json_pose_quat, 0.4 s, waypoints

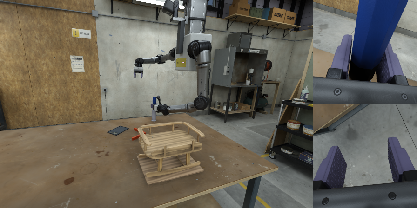R 400 -376 400, 11 40 -91, 96 -26 0, 60. L 285 -122 151, 37 -93 0, -93 -37 0, 35. Base. Camera 595 1198 519, -24 -94 -25, -97 24 3
{"right": {"position": [0.400, -0.376, 0.400], "rotation": [0.130, -0.776, -0.593, -0.171], "gripper": 0.060}, "left": {"position": [0.285, -0.122, 0.151], "rotation": [0.397, 0.584, -0.398, 0.586], "gripper": 0.035}, "base": [0.000, 0.000, 0.000]}

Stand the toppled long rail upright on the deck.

{"right": {"position": [0.400, -0.375, 0.400]}, "left": {"position": [0.284, -0.122, 0.151], "rotation": [0.397, 0.585, -0.399, 0.584], "gripper": 0.060}}
